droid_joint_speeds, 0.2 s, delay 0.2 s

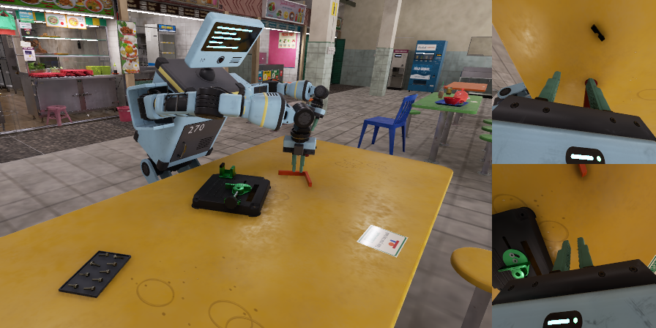R joints 132 5 -109 53 -62 79 -72, 630 -28 128, -6 15 -99, 91 42 0, 15. L joints 96 95 -65 87 108 -101 -103, 347 601 127, -15 -28 -95, 99 -12 -12, 50. Torso joints 339. Base. Camera 1120 -975 529, -57 74 -35, 78 62 3

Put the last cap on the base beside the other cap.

[-0.05, 0.00, -0.01, -0.01, -0.01, -0.03, -0.01, 0.86, -0.16, -0.23, -0.10, -0.45, -0.23, 0.35, -1.10, 0.55, 0.020, 0.000, 0.000, 0.00]
